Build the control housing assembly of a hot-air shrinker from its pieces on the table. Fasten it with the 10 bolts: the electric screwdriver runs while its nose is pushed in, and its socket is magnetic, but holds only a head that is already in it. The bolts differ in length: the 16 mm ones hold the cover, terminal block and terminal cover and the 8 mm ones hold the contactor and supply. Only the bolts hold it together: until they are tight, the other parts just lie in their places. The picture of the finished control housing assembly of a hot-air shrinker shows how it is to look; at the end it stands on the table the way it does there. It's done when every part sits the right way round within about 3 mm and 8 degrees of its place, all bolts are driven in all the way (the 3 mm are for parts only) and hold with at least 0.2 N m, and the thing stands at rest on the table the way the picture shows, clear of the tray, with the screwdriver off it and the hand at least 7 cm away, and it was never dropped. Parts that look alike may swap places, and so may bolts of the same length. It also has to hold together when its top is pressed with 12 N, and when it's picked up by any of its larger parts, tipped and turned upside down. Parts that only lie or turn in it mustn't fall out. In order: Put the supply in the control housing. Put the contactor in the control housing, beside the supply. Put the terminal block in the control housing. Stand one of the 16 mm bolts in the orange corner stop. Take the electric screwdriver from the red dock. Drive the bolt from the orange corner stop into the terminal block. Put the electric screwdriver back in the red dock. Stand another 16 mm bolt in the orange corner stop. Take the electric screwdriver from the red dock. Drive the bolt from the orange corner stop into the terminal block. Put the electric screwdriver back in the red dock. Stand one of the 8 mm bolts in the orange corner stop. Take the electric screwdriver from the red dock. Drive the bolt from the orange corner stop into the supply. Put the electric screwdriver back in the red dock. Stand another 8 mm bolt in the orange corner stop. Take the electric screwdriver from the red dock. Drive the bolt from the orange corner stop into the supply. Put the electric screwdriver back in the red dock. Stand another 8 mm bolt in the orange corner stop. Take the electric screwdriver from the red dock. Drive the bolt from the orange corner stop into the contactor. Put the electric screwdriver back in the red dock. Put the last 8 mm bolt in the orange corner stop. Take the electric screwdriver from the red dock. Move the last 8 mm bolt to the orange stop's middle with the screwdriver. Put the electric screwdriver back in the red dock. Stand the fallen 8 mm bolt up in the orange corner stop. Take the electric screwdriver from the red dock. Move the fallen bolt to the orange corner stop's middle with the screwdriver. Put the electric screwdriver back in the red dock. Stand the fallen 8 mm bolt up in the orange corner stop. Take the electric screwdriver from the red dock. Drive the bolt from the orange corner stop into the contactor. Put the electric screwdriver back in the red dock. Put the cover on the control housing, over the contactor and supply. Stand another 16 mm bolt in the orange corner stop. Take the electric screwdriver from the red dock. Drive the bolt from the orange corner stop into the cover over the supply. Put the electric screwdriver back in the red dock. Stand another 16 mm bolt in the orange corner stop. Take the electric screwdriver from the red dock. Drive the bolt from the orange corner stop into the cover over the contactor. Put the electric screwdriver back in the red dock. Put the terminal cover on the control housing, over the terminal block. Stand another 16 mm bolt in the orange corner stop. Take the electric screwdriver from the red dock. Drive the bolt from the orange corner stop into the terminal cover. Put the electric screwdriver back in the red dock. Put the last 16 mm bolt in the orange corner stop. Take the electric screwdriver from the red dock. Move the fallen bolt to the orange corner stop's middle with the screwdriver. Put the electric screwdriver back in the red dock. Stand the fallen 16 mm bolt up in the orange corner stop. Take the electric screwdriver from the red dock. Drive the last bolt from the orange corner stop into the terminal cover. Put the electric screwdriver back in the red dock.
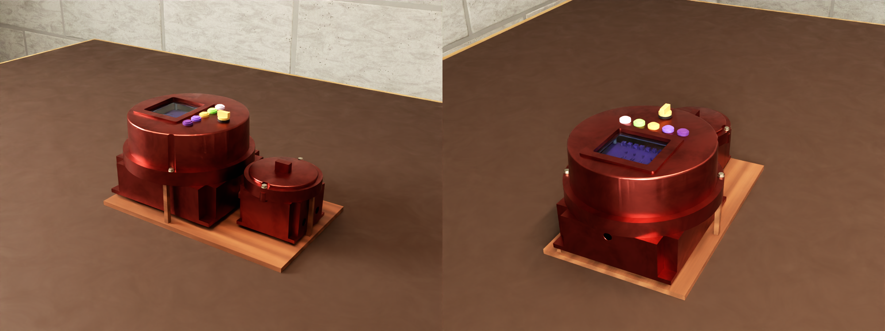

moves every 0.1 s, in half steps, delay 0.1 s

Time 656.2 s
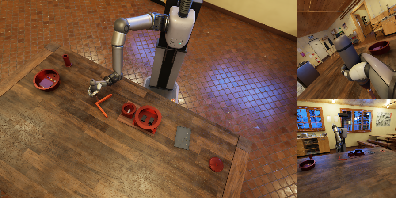C558 R440743400473518405404499527000t514539602i518546604m503547604r490545602e481674471

hold
hold
hold
hold
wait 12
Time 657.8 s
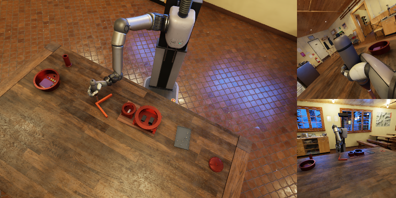C558 R440743400473518405404499527000t514539601i518546604m503547604r490545602e481674471

Rt505505498
hold
hold
Rt504505499
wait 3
Rt505506498
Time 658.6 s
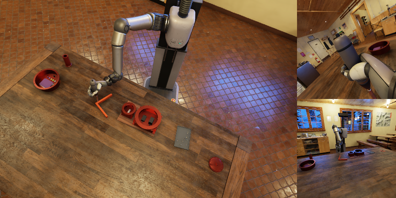C558 R440743400473518405404499527000t514539602i518546604m503547604r490545602e481674471

hold
hold
hold
hold
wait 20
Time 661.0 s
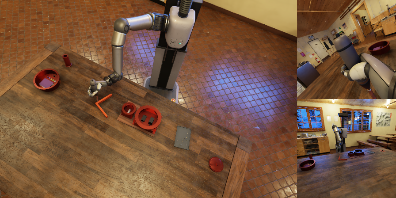C558 R440743400473518405404499527000t514539602i518546604m503547604r490545602e481674471

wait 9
Ri499493498
hold
hold
hold
hold
hold
hold
hold
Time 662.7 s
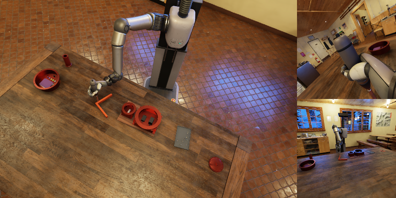C558 R440743400473518405404499527000t514539602i518547604m503547604r490545602e481674471

hold
hold
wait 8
Ri499492497
hold
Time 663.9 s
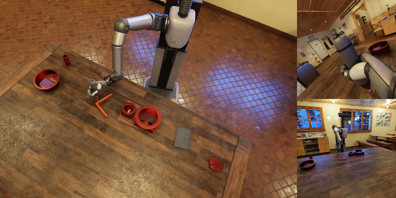C558 R440743400473518405404499527000t514539602i518547604m503547604r490545602e481674471

hold
Rt504505498
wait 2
R504494502i500493497
R512488497502496499500
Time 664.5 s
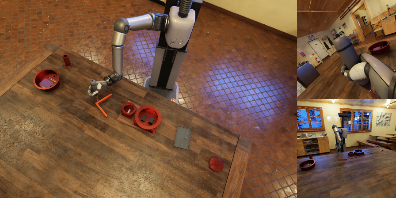C558 R440743400473518405404499527000t514539602i517547604m503547604r490545602e481674471

R524480492502490499500
R542466484502482496500
R556454477504476495500
R574446468504468495500
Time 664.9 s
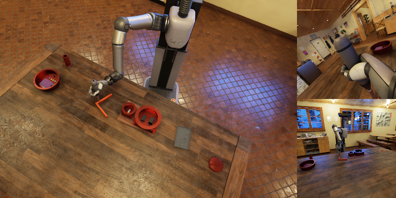C558 R444741398478518404402500522000t514539602i517546604m503547604r490545602e482672472

R588444460506464494500
R596450454505460492500
R600456452506458491500
R601464454506456491500
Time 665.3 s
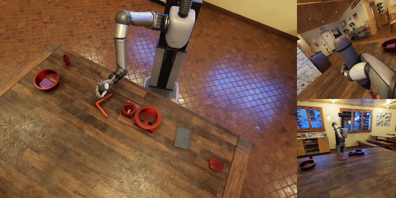C558 R459732391499521402400503501000t514539602i517546604m503547604r490545602e484663475

R601468454506456491500
R603474453505456492500
R602480451505458492500
R602486451505458492500t503506498e511504484
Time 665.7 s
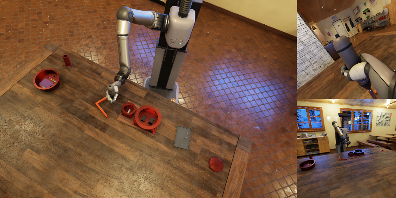C558 R477727382526523406404509475000t514539602i517546604m503547604r490545602e486659475

R600488452506458491500
R599494451506456491500
R599498451507456493500
R599508451506456494500
